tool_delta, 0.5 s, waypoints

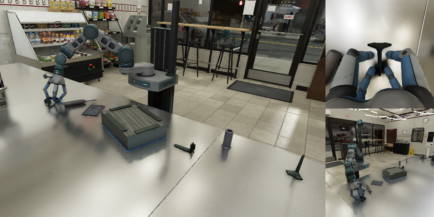R -715 571 1355, -15 93 -34, -37 26 89, 46, tips 0 -33 158, 35 0 159, 0 31 158, -32 0 158. Base. Camera 1358, 2 41 91, 100 -5 0

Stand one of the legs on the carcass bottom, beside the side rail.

R500500501500500500466t500520496i476500494m500479495r521500495 B500500500
